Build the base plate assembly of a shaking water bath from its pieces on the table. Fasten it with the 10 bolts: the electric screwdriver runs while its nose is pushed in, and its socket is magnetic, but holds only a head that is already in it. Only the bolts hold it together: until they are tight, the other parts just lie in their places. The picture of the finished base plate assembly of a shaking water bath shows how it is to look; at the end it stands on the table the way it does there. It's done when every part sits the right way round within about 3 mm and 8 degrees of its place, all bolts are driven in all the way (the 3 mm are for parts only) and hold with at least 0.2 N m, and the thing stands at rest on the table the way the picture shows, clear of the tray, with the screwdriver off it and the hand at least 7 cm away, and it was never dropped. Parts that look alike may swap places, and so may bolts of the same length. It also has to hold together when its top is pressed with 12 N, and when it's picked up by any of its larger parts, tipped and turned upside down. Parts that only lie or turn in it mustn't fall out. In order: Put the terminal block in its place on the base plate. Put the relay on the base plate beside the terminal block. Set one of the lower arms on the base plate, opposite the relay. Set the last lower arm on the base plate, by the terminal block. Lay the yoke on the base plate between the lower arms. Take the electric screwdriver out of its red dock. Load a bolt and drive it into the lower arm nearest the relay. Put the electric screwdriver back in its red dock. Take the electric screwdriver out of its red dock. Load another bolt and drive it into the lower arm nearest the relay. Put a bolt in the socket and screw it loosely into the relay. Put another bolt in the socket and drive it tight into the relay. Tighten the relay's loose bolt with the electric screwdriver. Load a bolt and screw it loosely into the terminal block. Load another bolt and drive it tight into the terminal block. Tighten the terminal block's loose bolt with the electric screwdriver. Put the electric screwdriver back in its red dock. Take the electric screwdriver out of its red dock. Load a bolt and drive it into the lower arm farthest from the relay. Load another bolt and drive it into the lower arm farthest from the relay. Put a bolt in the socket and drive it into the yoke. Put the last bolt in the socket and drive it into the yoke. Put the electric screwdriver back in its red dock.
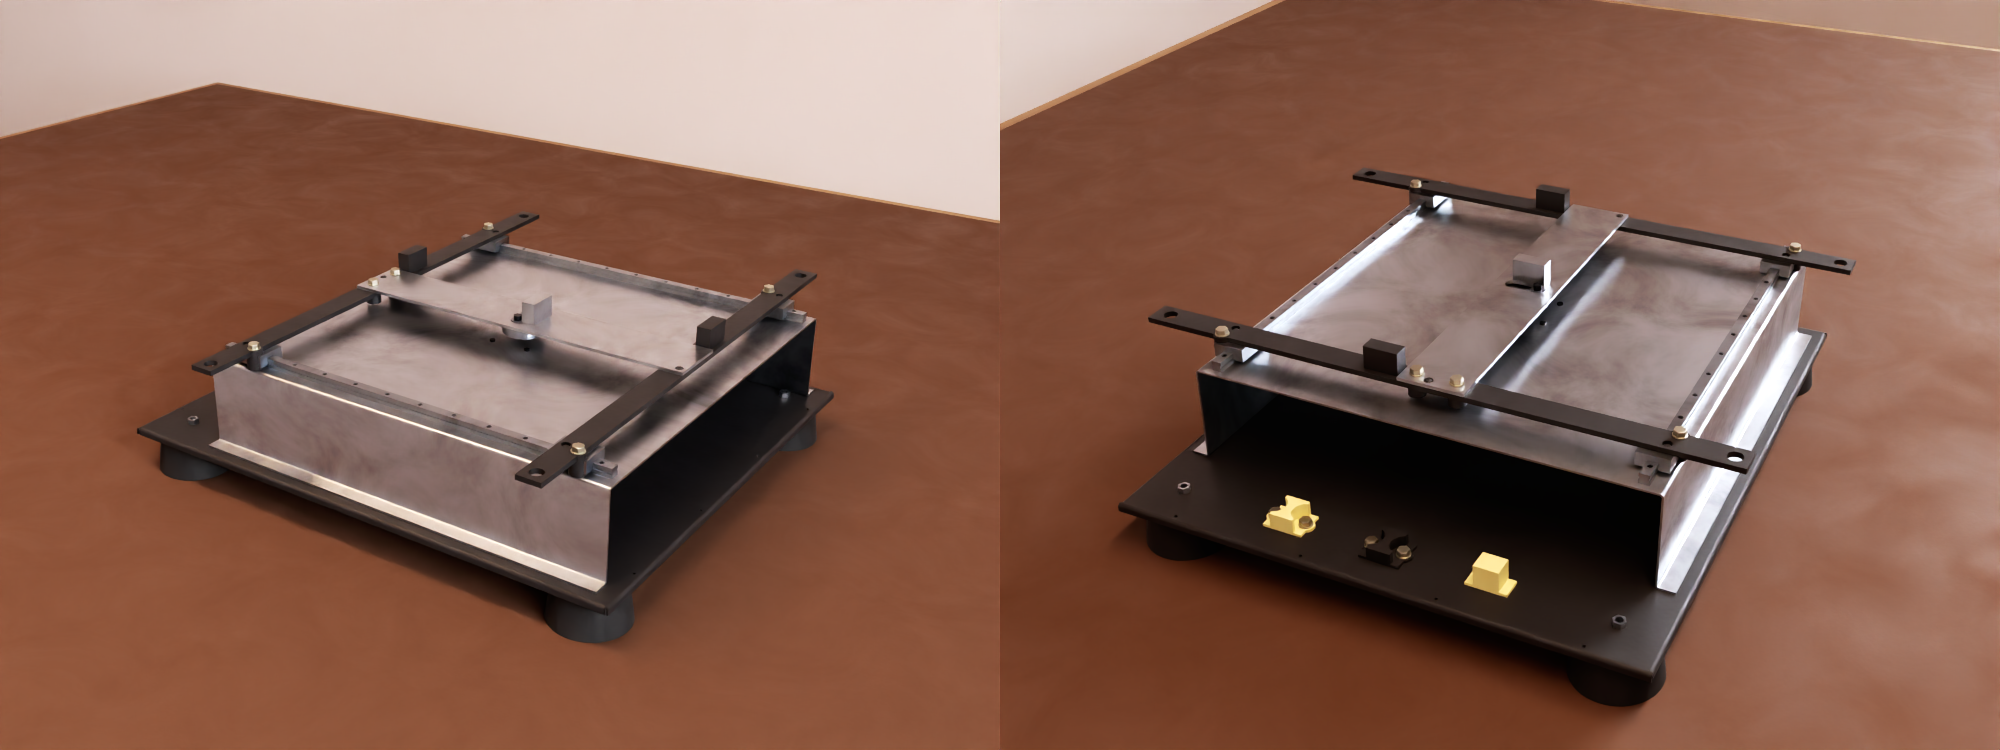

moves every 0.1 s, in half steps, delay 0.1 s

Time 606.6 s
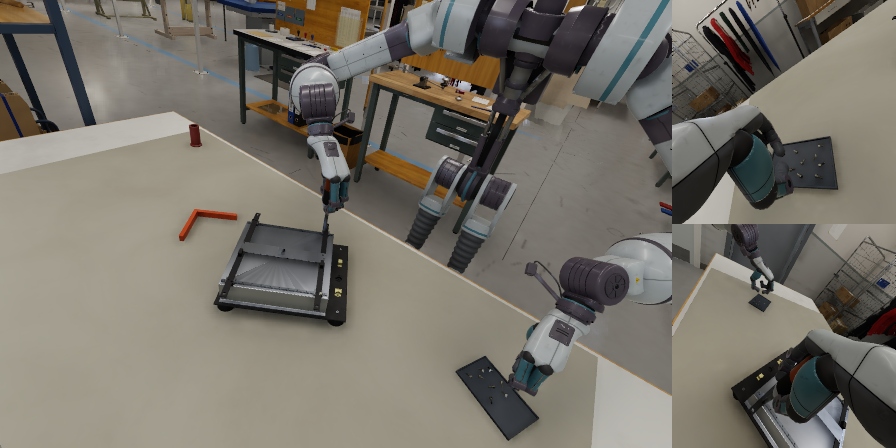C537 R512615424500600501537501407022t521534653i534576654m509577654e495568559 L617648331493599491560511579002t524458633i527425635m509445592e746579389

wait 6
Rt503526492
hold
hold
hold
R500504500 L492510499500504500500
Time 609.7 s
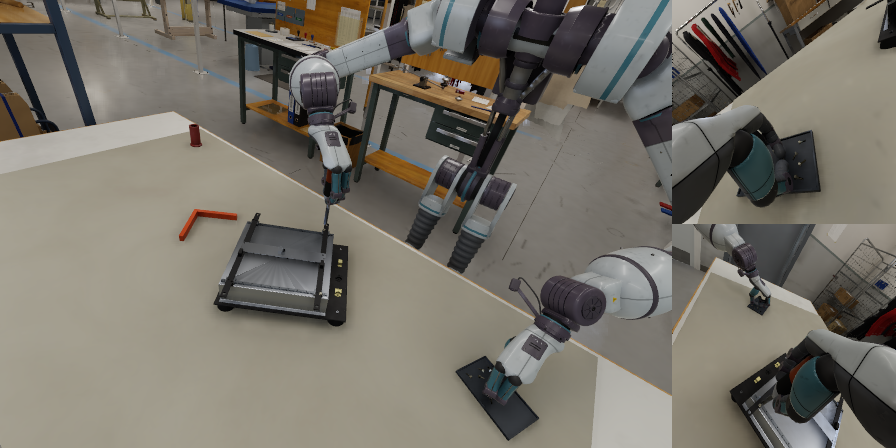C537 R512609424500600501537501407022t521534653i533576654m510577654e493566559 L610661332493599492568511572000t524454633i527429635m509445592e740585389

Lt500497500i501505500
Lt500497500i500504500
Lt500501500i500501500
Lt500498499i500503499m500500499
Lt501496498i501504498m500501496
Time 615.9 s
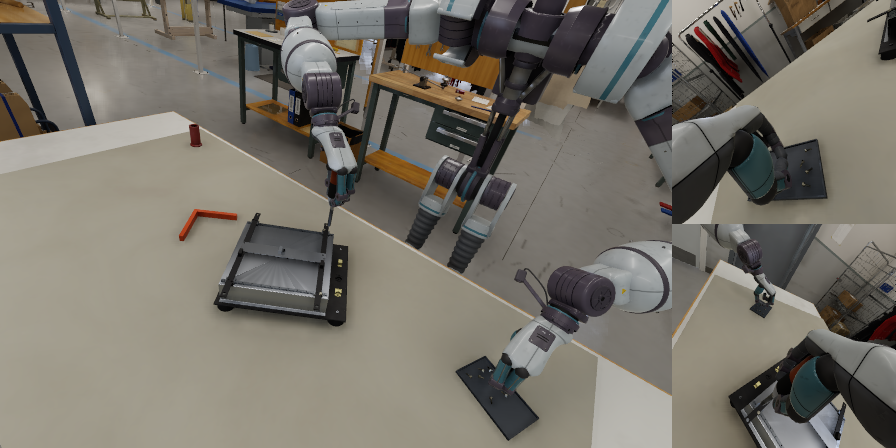C537 R516607420500600501541501409022t521534653i533576654m510577654e477531550 L610654332492599492568511572000t524451633i528435635m509445581e741582387

R565472437500484500500
R570470434500482500500 L498492501492500496500
R570472434500482500500i499490497 L497486503485500491500
R568472435500482500500 L494478505479502486500
R570470434499482498500e501510399 L494474505472502481500e483516504
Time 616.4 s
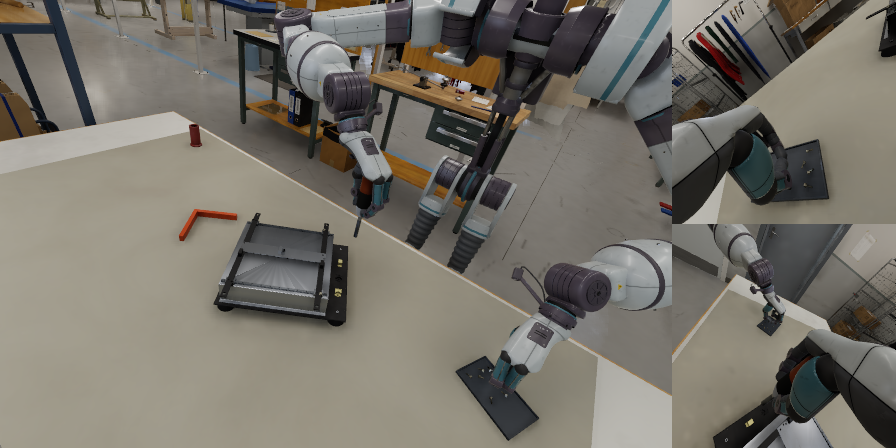C537 R533601403499600501555501417022t521534653i533576654m510577654e474537527 L610652332496599486568513572000t524451633i528435635m509445581e740583388

R570470431497482500500 L492472506469502481500
R569470432498482501500 L494472505469502481500
R570472434500482500500 L493474508469502481500
R570472434499484498500e518500398 L493474508469502481500
R570472434499484498500 L493474508468502479500
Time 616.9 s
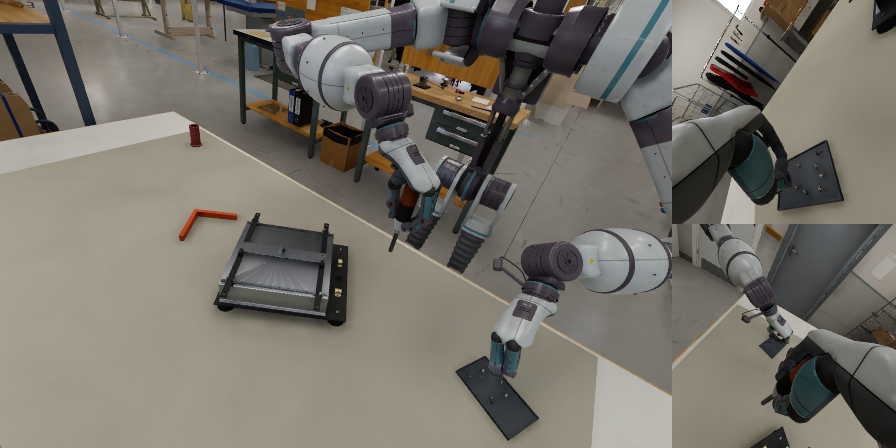C537 R552594385499600501569501427022t521534653i534576654m510577654e476540499 L609645332511591459573520566000t524451633i528435635m509445581e736589390

R571472435497482500500 L492474506468502479500
R570472434497482500500 L492474506471502480500
R570474434500482500500 L492474506471502480500e476514499
R570472434500482500500 L494474505468502479500
R570470434497482500500e544486405 L495476504468502479500
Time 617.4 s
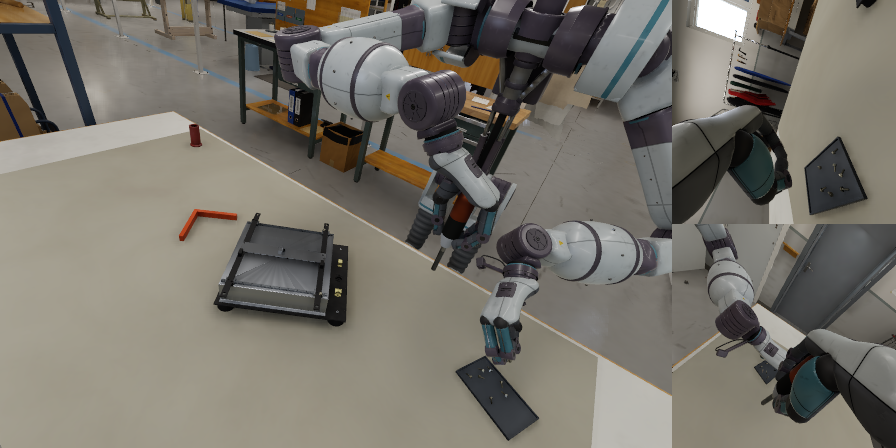C537 R572587366500600500580500440022t521534653i534576654m510577654e484540471 L607636333525572435578524558000t524451633i528435635m509445581e729594392

R567472436499482498500 L495476507469502481500
R567472436500482500500 L494474505469504481500
R570470434498482501500 L494476502469502481500
R575472434497484500500e565482415 L495478504469502481500
R573474434497484500500 L495478504469502481500
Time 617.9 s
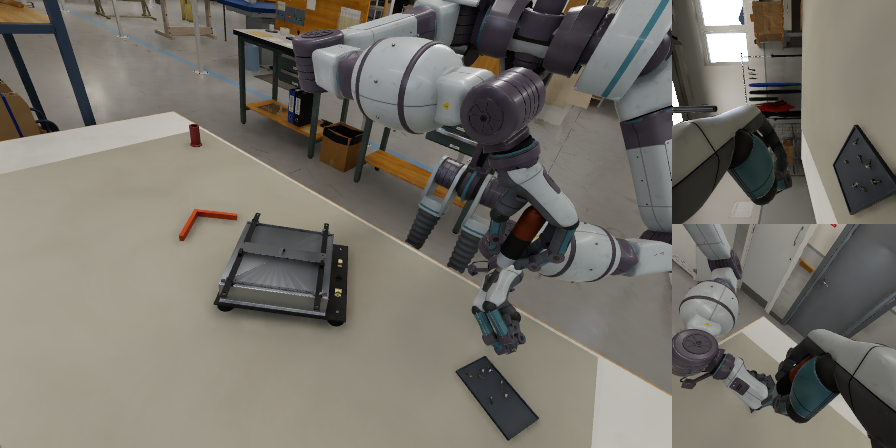C537 R590579348500600500589500455022t521534653i534576654m510577654e498537445 L606628333534544417584525548000t524451633i528435635m509445581e724598392

R564478436498484501500 L494476502469502481500
R545506454500488500500 L496482501473502483500e490500490
R524532476499494498500 L497488500479502486500
R507540492497498500500m499487495 L497492500
R500530500 L496494501497500497500
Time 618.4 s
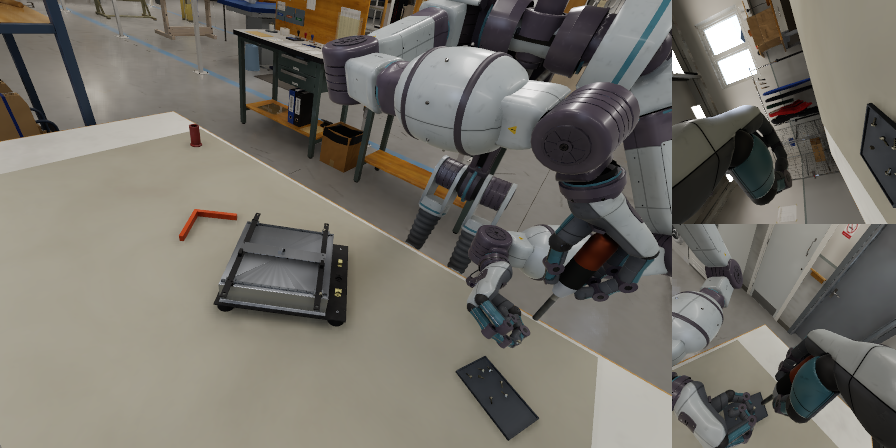C537 R605579334500600500594500466022t521534653i534576654m510577654e513536429 L605622333537516409589523540000t524451633i528435635m509445581e721599391

R498512501 L500496500499500498500
R500504503
R501500502
L500500500
Rt503525492
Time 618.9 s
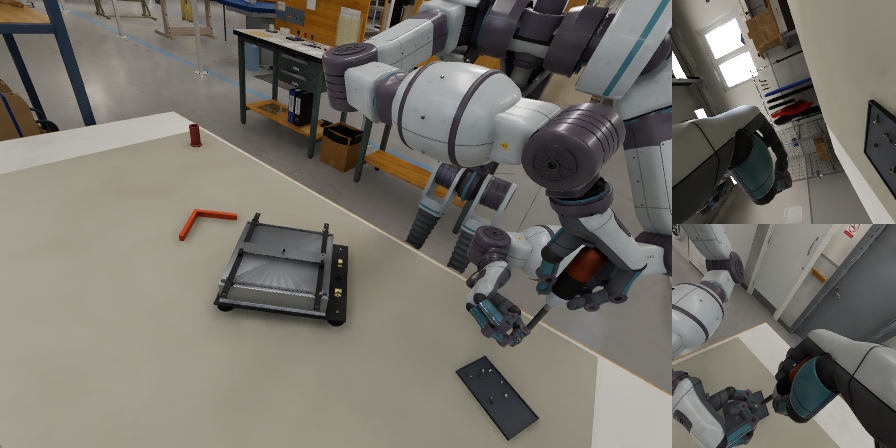C537 R605584334500600499594500466022t521534653i534576654m510577654e514539430 L605621333538514408589522540000t524451633i528435635m509445581e721599391

hold
hold
hold
hold
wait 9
R500508500
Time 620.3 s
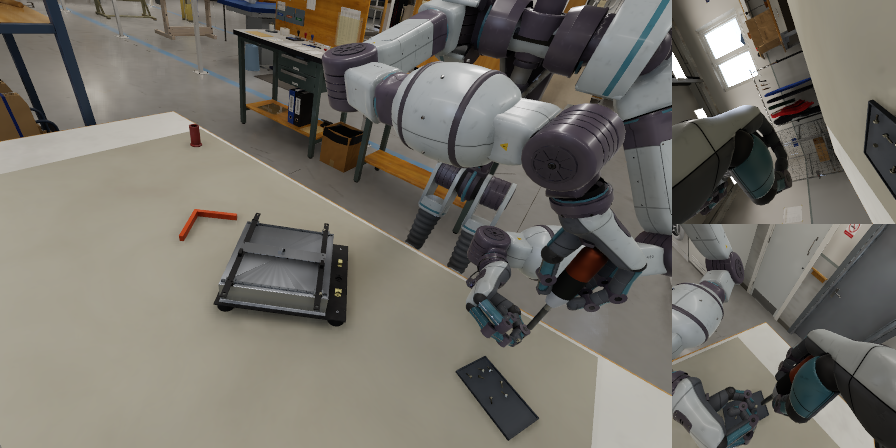C537 R605584334500600499594500466022t522534653i534576654m510577654e514539430 L605621333538514408589522540000t524451633i528435635m509445581e721599391

R501518502e500504503
R501528502
R500528500
R501528502
R500520500
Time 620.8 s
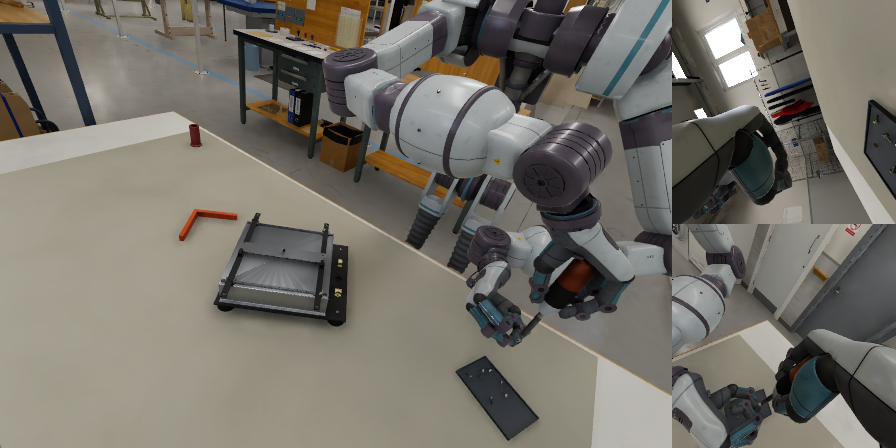C537 R605590334500600499594500466022t522534653i534576654m510577654e514542431 L605621333538514408589522540000t524451633i528435635m509445581e721599391

R500512500
Rt502525492
R503502500
hold
R501502502
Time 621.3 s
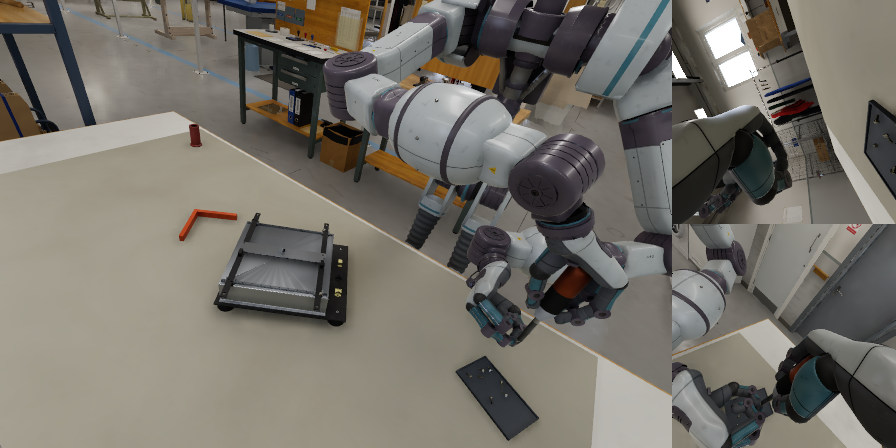C537 R605593334500600499594500466022t522534653i534576654m510577654e515544431 L605621333538514408589522540000t524451633i528435635m509445581e721599391

hold
R498502501
hold
Lt500496498
R500500500
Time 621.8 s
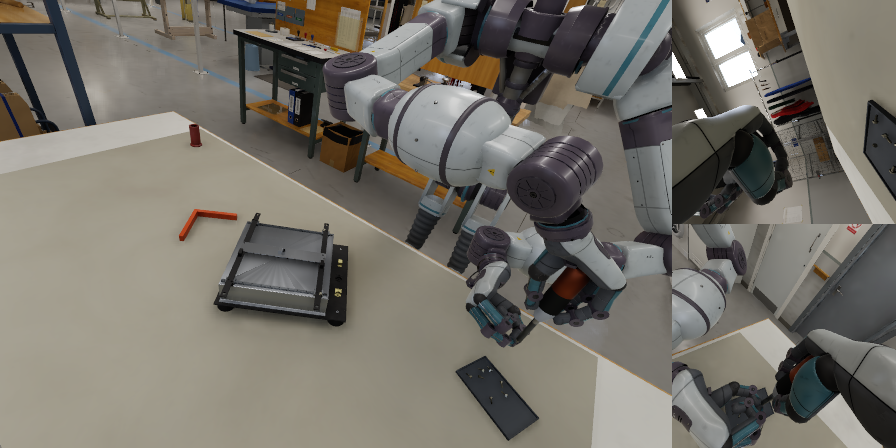C537 R605594334500600499594500466022t522534653i534576654m510577654e515544431 L605621333538514408589522540000t525451633i528435635m509445581e721599391

hold
hold
hold
R500500500500502500500t501525492m499487494
R500498500500510500500 L500498500
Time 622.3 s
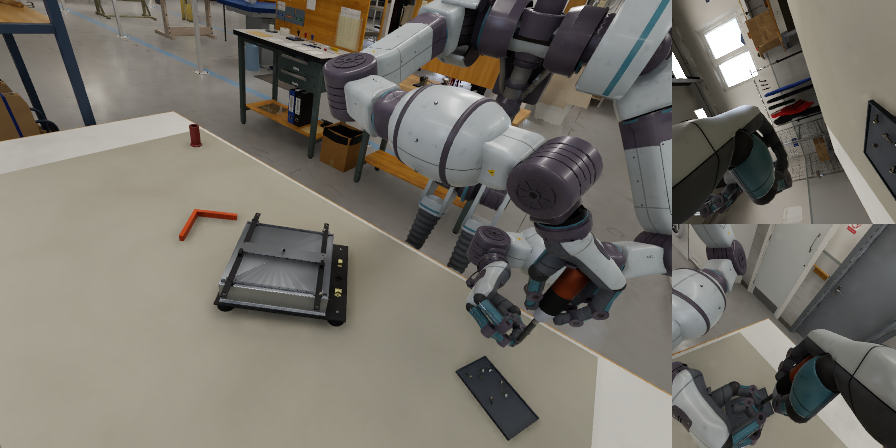C537 R605594334500600499594500466022t522534653i534576654m510577654e515544431 L605621333538514408589522540000t525451633i528435635m509445581e721599391

R499498498500520500500
R499498498500524500500
R500500500499524498500
R500500503499524498500
R500498503500524500500t501525493
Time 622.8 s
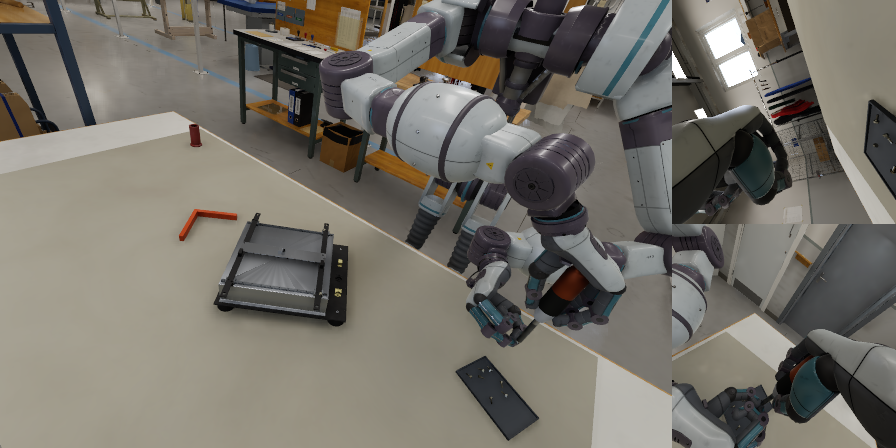C537 R605594333500600499586499449022t522534653i534576654m510577654e513544433 L605621333538514408589522540000t525451633i528435635m509445581e721599391

R501498502498524501500
R501498502498524501500
R498500501500524500500
R497500500500524500500
R497498500500524500500
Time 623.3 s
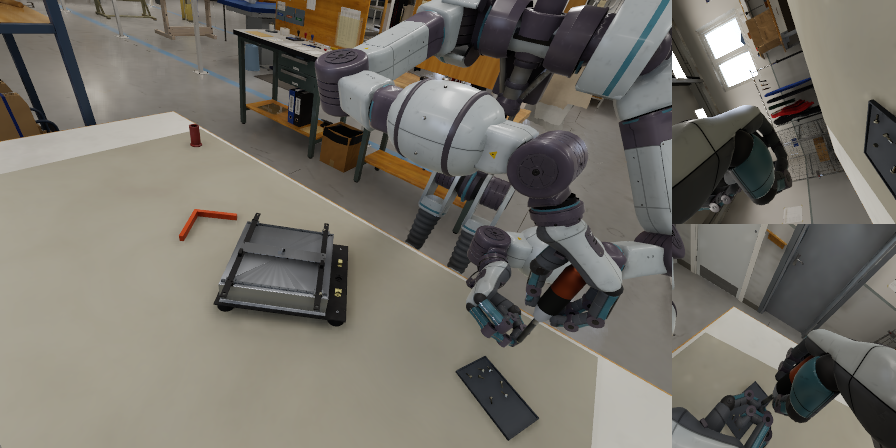C537 R605594334500600499572500430022t521534653i534576654m510577654e510544435 L605621333538514408589522540000t525451633i528435635m509445581e721599391

R500498500500524500500
R502500499500524500500
R503498500498524501500
R501498502498524501500t502525492
R501498502500524500500
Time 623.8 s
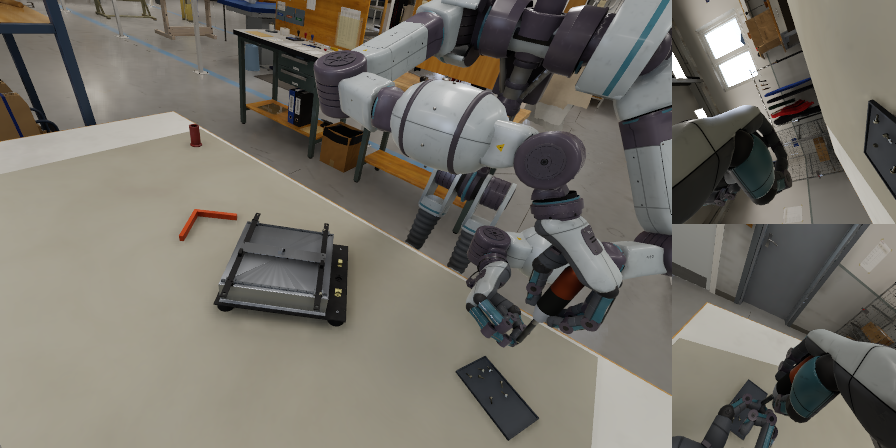C537 R605594333500600499554499416022t521534653i534576654m510577654e510545436 L605621333538514408589522540000t524451633i528435635m509445581e721599391

R500498500500524500500
R500500500498522501500
R501500502498514501500
hold
hold
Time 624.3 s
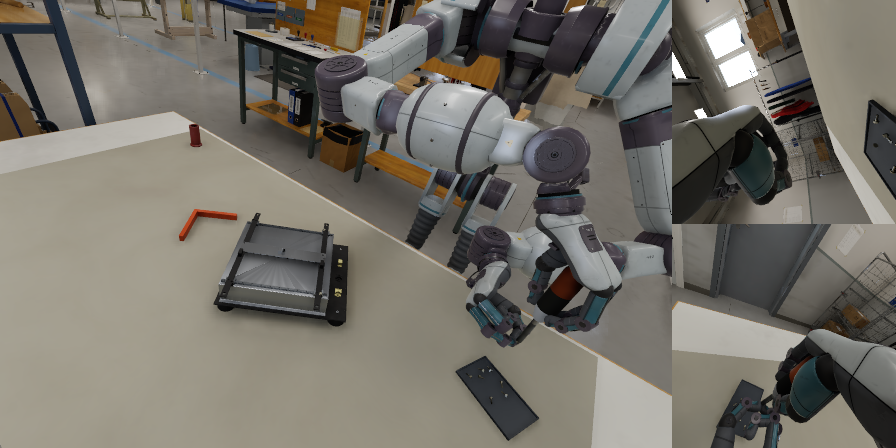C537 R605594333500600499538499407022t521534653i534576654m510577654e511547437 L605621333538514408589522540000t524451633i528435635m509445581e721599391

hold
Re542606520
hold
R497506503503510500500
R496492498500520503500
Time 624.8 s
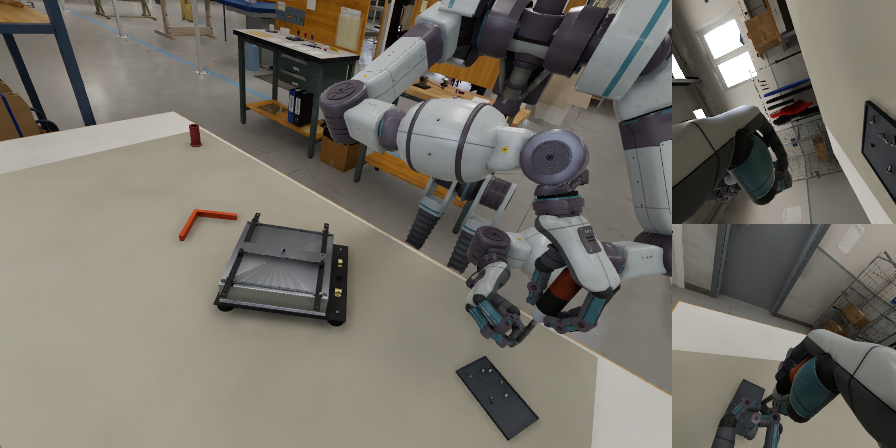C537 R605595334500600499537499407022t522534653i534576654m510577654e516560439 L605622333538514408589522540000t525451633i528435635m509445581e721599391

R500498500500524500500
R501502502500524500500
R501498502500524503500
R501498502501524502500
R500500500500524500500
